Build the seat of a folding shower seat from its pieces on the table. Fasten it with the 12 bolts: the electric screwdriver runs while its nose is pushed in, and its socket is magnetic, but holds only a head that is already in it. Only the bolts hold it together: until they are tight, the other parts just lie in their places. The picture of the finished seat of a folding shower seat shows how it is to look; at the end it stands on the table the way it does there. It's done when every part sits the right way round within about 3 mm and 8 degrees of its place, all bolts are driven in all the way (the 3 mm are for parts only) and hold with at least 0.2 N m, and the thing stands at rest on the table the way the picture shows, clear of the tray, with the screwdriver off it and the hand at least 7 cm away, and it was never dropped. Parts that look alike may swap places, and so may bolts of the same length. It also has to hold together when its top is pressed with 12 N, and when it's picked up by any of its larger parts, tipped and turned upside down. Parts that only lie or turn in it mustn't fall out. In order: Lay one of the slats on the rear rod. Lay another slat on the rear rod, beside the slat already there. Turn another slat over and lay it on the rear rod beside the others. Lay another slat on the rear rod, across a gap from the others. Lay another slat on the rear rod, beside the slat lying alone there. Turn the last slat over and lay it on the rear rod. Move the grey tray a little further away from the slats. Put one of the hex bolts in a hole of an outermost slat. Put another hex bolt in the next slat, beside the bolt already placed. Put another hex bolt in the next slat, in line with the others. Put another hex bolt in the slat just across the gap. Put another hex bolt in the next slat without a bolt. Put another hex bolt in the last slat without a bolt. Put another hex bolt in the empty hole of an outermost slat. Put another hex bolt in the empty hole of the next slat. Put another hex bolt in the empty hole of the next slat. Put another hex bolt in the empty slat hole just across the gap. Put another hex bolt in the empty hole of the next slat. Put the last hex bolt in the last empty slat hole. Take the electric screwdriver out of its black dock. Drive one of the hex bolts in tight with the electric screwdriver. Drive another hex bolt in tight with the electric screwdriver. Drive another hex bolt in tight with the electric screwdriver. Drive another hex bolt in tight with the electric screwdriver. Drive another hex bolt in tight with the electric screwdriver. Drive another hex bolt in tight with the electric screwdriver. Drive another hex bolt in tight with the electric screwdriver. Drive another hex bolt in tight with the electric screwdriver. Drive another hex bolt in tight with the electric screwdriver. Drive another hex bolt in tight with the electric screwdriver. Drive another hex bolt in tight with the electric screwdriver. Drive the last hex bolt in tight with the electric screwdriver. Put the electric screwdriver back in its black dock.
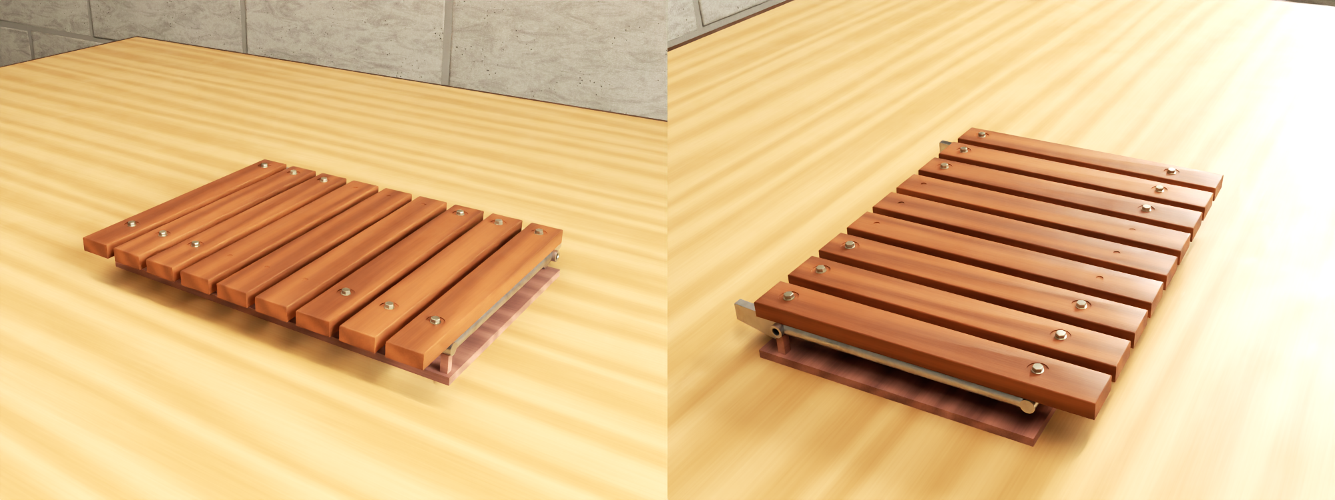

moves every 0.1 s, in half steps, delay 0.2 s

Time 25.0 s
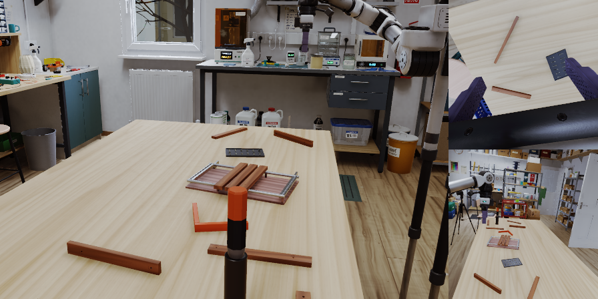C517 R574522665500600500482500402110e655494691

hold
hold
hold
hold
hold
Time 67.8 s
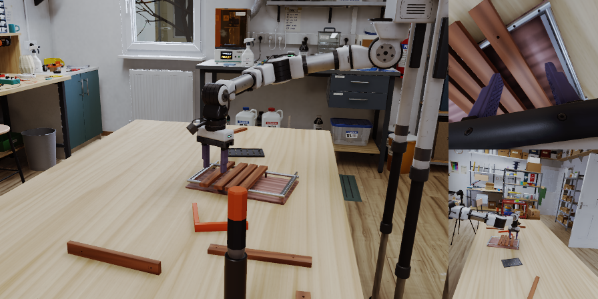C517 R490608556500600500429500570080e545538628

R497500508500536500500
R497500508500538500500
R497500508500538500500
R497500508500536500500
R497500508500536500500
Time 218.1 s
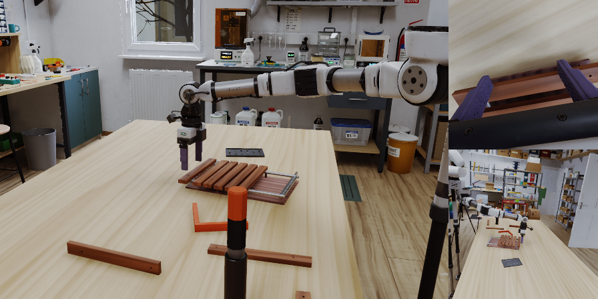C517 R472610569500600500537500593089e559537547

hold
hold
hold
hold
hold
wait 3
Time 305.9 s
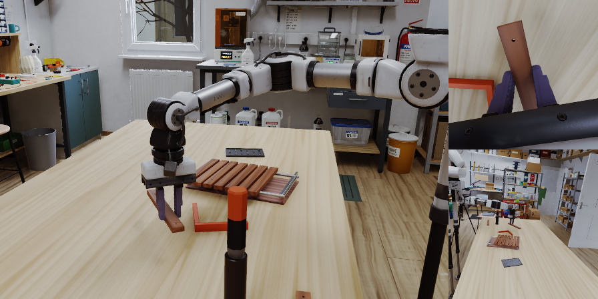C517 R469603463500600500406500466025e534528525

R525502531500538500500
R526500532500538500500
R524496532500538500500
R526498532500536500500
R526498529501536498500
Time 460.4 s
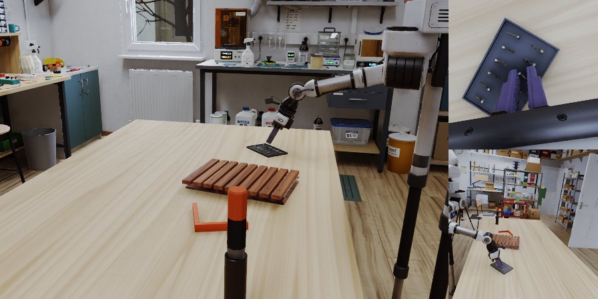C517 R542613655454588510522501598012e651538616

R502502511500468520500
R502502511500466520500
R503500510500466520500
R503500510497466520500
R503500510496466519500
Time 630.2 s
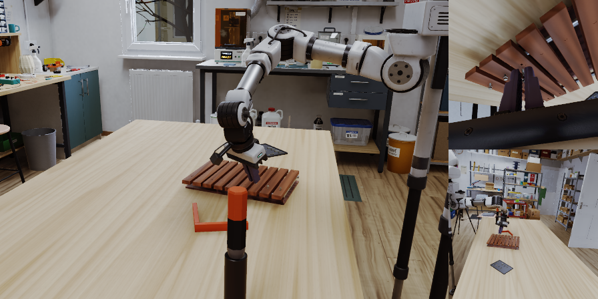C517 R520605527530588536430494571006e541512577

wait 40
R500502500
R500504500
R500506500
R500506500
R500506500
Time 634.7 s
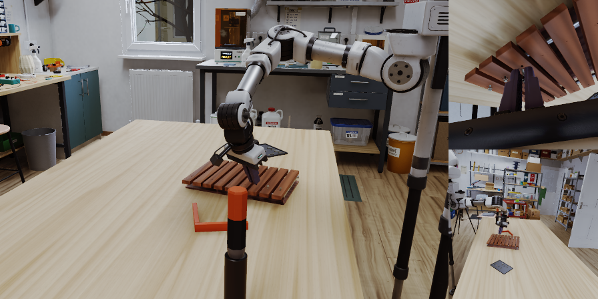C517 R520606527530588536430494571006e541513577

hold
R500502500
hold
R499500502
hold
R500500500
hold
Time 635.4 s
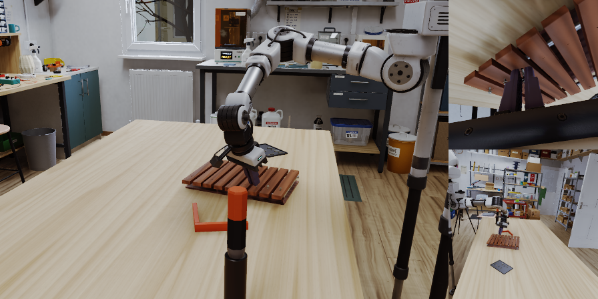C517 R520607527530588536430494571006e541513577

R501500498
hold
R500500500
hold
hold
R500502500
hold
R500504500
R500506500
R500508500
R500500500500500500500
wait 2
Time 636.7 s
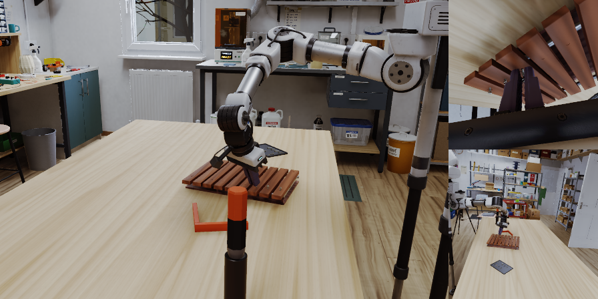C517 R520607527530588537430494571006e540513576

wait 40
R498500499
R498498499
hold
R500498500
hold
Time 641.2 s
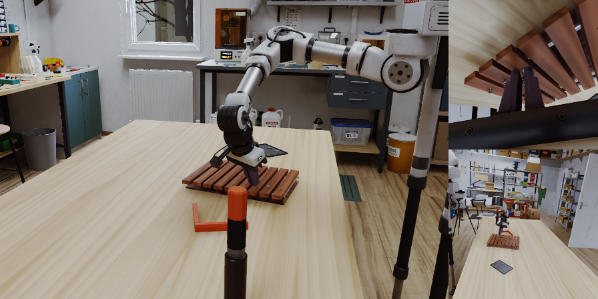C517 R520607527530588536430494571006e540513576

hold
R499502502
hold
R500502500
hold
R501500498
hold
R501500498
hold
R500500500
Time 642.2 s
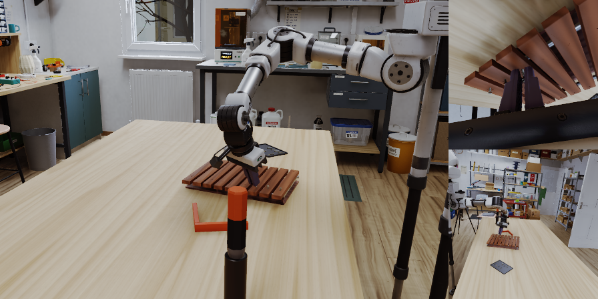C517 R520607527530588536430494571006e540513576

R499500502
hold
R497502500
hold
R500504497
R501504498
R503504500
R502504501
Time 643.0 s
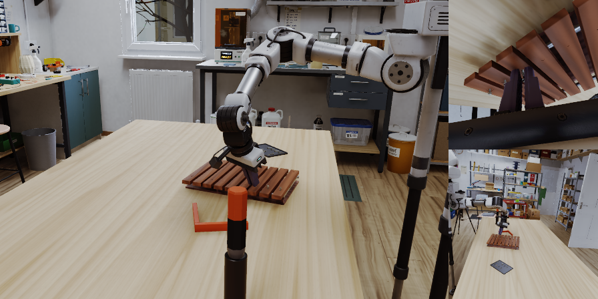C517 R519608527530588536430494571006e540514576

R500504503
hold
hold
hold
hold
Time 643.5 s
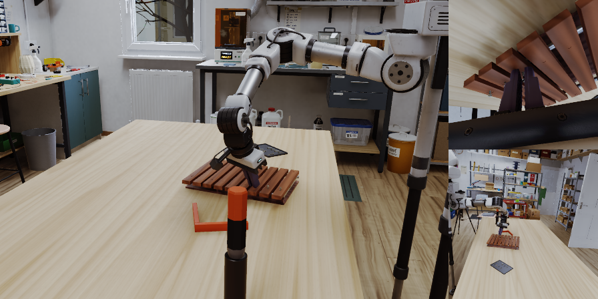C517 R520609527530588536430494571006e540514576

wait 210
R500500500500500500515
R500500500500500500503
R500500500500500500506
hold
hold
hold
hold
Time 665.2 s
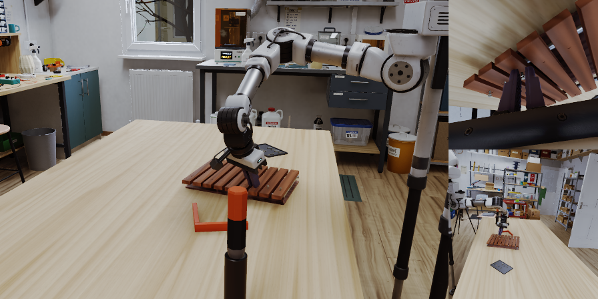C517 R520609527530588536430494571008e540514576

hold
hold
R500494500
R500488500
R500480503499502502500
R501472508496506502500
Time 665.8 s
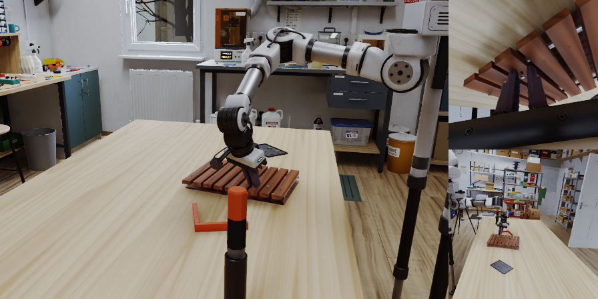C517 R520607527530588536430494571012e540513576

R503470520495514504500
R502474531494522508500
R502478538493530510500
R505482541492534511500
R504484542491534513500
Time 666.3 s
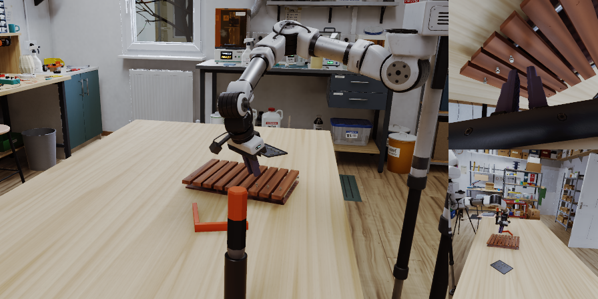C517 R520600533530592527443494582012e548508586

R501484546492534514500
R503484547493534512500
R503484547495534514500
R504484545497534515500
R503486544497534515500
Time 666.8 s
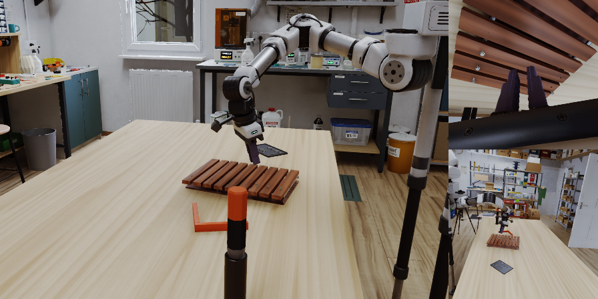C517 R521596547523597511476494597012e563502600

R501486543497534515500e557492537
R500484544498534513500e561512542
R501486546499534514500e560514539
R503488547501536516500
R504492545501536516500
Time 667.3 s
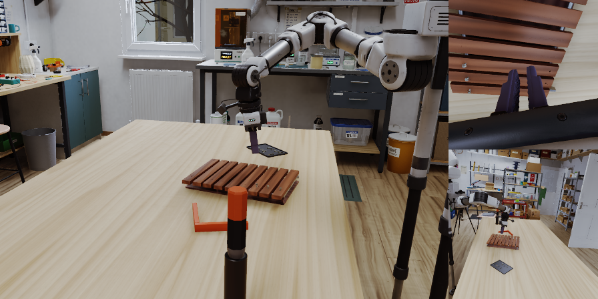C517 R521592557513599504505495600012e579502610

R504498542502534514500
R504502542504534515500
R504508542504534515500e541506518
R501510543505534514500e539530524
R501512543507534515500
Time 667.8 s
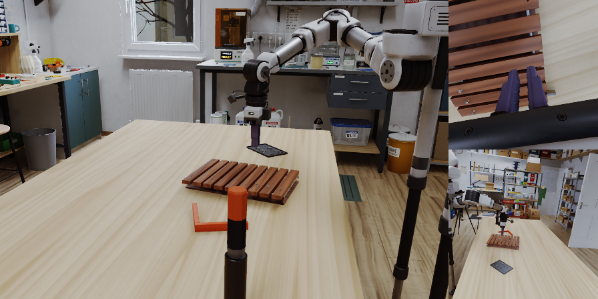C517 R522592570499600505541496591012e592500615

R503512544508534513500
R505510544508534513500
R505512544511534513500
R504512545511534513500
R501510546512534511500
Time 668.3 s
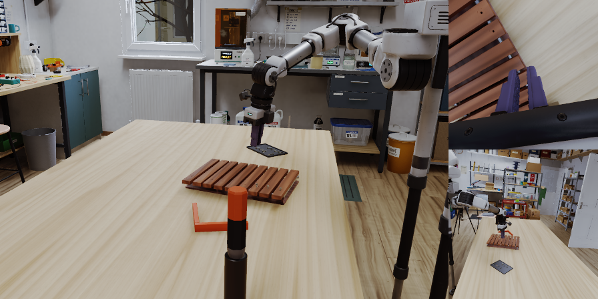C517 R523595581490599513566496575012e600502618

R501510546512534511500
R500510544512534511500
R500510544511534508500
R500510544514534508500
R501512543514534508500
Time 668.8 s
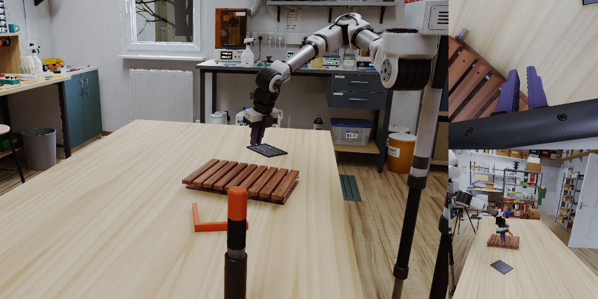C517 R524597593487595527587497550012e602502618

R503514544515534506500
R503514544514534505500
R503512547515534503500
R504512545515534503500
R504514545516534502500
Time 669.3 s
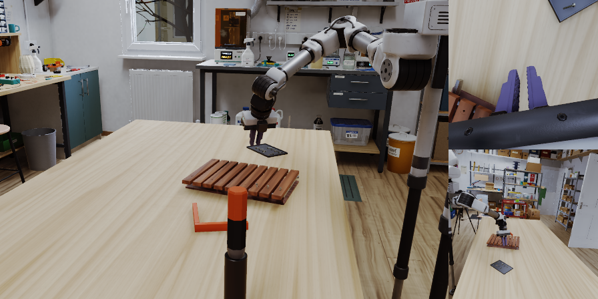C517 R524601607495589545599498516012e598505618

R503514547516534502500
R503512547516534502500
R501512546517534500500
R501514546517534497500
R501514546515534496500
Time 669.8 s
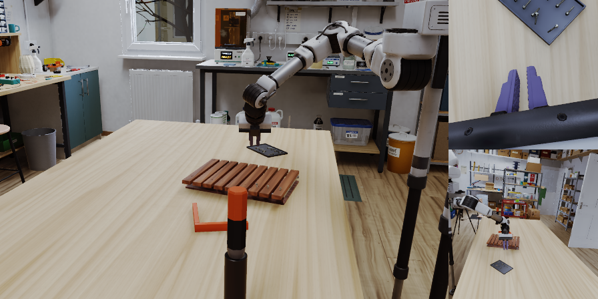C517 R525605619511582557599498483012e591510617

R504514545515534496500
R503512544515534496500
R501512543515534496500
R501512543515534493500
R501512543513534492500
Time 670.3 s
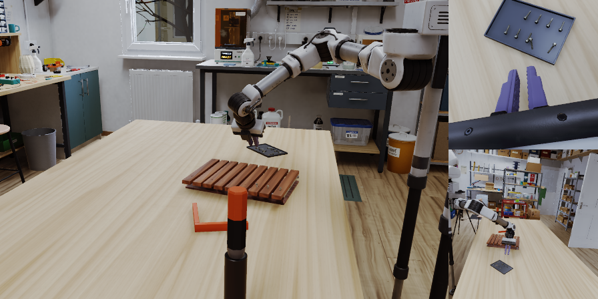C517 R526609632533573560588499453012e582517615

R501512546513534492500
R503512547513532492500
R504512545513532489500
R502512541513532489500
R500512537509528491500
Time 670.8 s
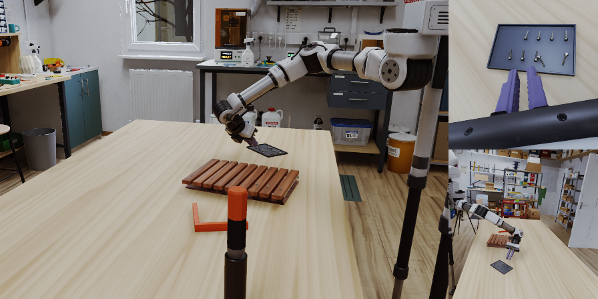C517 R527612643555563555571499430012e572528610

R499508529508520493500
R500504520504514495500
R500502510502508497500
hold
hold
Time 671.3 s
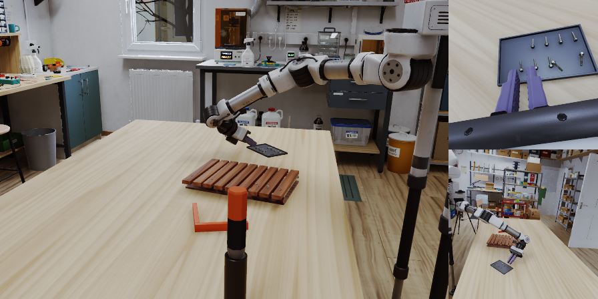C517 R527614649569556546557499418012e564537604

hold
hold
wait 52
R505502504
R510504507
R517510515
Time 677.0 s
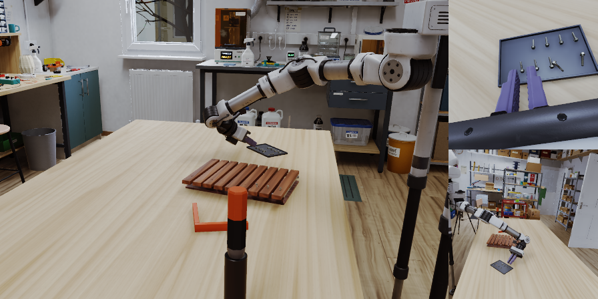C517 R527614650568556547557499418012e564537604

R520514517
R518512516
R512508511500502500500
R505504506
hold
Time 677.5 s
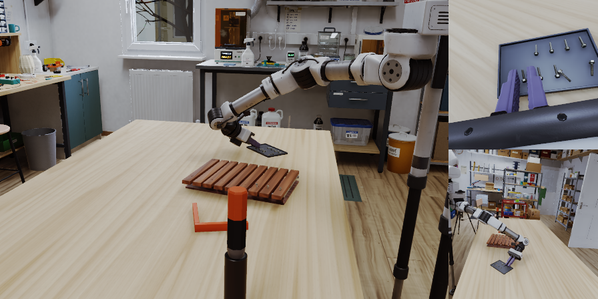C517 R531616654569556546556499417012e566538606

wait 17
R500502500
R500504500
R498506499
R498506499
hold
